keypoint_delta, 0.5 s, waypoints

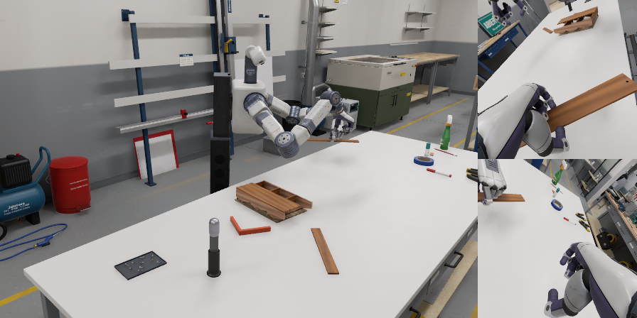R 538 557 2010, -1 100 0, 92 1 38, 30, tips 16 16 107, 16 79 108, 6 44 74, -10 40 66, -21 39 60. L 566 693 2351, -20 98 -2, 8 4 100, 21, tips 16 -22 107, 17 -71 108, 6 -45 63, -10 -43 56, -21 -42 51. Base. Camera 815, 1 33 94, 100 -3 0

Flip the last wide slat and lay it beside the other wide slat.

R499500500506500502498500499t500500500i500500500m500500499r500500500l500500500 L496504500504501486506502516t501483493i503518492m500500500r499501499l500500500 B500500500
